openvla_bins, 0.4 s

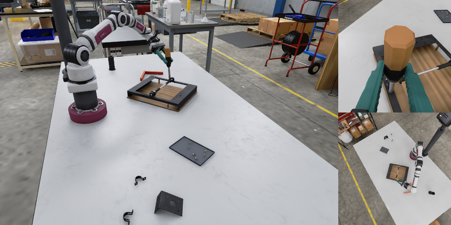R -4 -294 1285, 56 77 -31, -78 35 -52, 30. Camera 575, 1 -86 -52

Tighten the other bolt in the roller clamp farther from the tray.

128 129 128 128 128 128 1
